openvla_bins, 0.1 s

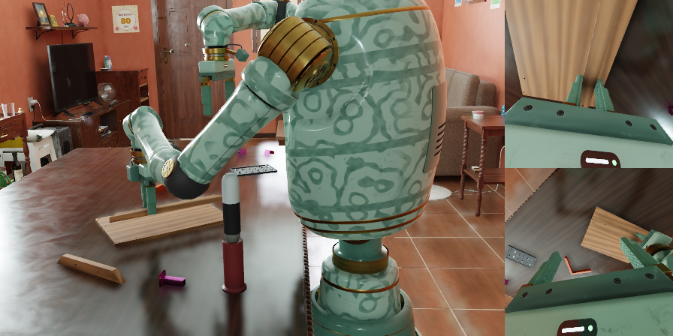R -86 -158 1346, 4 97 24, -42 24 -88, 110. L -255 99 1283, 3 97 25, 50 20 -84, 23. Base. Camera 483, -3 -97 -26

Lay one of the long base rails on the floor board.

128 128 128 128 128 128 255 128 130 129 128 129 127 1 128 128 128
